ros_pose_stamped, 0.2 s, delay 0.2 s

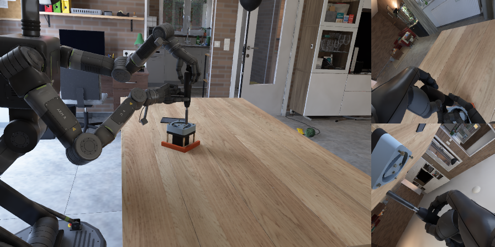R 614 -29 242, 97 -24 1, 23 97 5, 23, tips 15 26 124, 24 65 125, 7 65 125, -10 43 56, -22 42 51. L 614 -39 317, 9 3 -100, -87 49 -6, 26, tips 15 -25 124, 23 -63 125, 7 -68 125, -10 -43 56, -22 -42 51. Base. Camera 339 -1270 536, 21 93 -31, 98 -20 5
right_pose: {position: {x: 0.6137, y: -0.0295, z: 0.2424}, orientation: {x: 0.102, y: 0.695, z: -0.066, w: 0.709}}
right_gripper: {position: 0.0234}
right_thumb: {thumb_x: 0.0149, thumb_y: 0.0265, thumb_z: 0.1241}
right_index: {index_x: 0.0243, index_y: 0.0646, index_z: 0.1253}
right_middle: {middle_x: 0.0066, middle_y: 0.0651, middle_z: 0.1247}
right_ring: {ring_x: -0.0103, ring_y: 0.0431, ring_z: 0.0561}
right_little: {little_x: -0.0217, little_y: 0.0415, little_z: 0.0512}
left_pose: {position: {x: 0.6144, y: -0.0388, z: 0.3167}, orientation: {x: -0.504, y: 0.863, z: -0.010, w: 0.044}}
left_gripper: {position: 0.0258}
left_thumb: {thumb_x: 0.0154, thumb_y: -0.0249, thumb_z: 0.1239}
left_index: {index_x: 0.0233, index_y: -0.0633, index_z: 0.1254}
left_middle: {middle_x: 0.0070, middle_y: -0.0680, middle_z: 0.1247}
left_ring: {ring_x: -0.0098, ring_y: -0.0430, ring_z: 0.0559}
left_little: {little_x: -0.0219, little_y: -0.0418, little_z: 0.0508}
base: {forward: 0.0000, left: 0.0000, turn_left: 0.000}

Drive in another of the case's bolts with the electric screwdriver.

right_pose: {position: {x: 0.6134, y: -0.0295, z: 0.2428}, orientation: {x: 0.101, y: 0.695, z: -0.066, w: 0.709}}
right_gripper: {position: 0.0088}
right_thumb: {thumb_x: 0.0167, thumb_y: 0.0515, thumb_z: 0.1160}
right_index: {index_x: 0.0224, index_y: 0.0528, index_z: 0.1213}
right_middle: {middle_x: 0.0057, middle_y: 0.0512, middle_z: 0.1187}
right_ring: {ring_x: -0.0104, ring_y: 0.0434, ring_z: 0.0559}
right_little: {little_x: -0.0210, little_y: 0.0407, little_z: 0.0518}
left_pose: {position: {x: 0.6141, y: -0.0386, z: 0.3180}, orientation: {x: -0.503, y: 0.863, z: -0.008, w: 0.045}}
left_gripper: {position: 0.0312}
left_thumb: {thumb_x: 0.0157, thumb_y: -0.0219, thumb_z: 0.1241}
left_index: {index_x: 0.0235, index_y: -0.0658, index_z: 0.1254}
left_middle: {middle_x: 0.0074, middle_y: -0.0704, middle_z: 0.1248}
left_ring: {ring_x: -0.0099, ring_y: -0.0428, ring_z: 0.0556}
left_little: {little_x: -0.0216, little_y: -0.0418, little_z: 0.0509}
base: {forward: 0.0000, left: 0.0001, turn_left: 0.000}
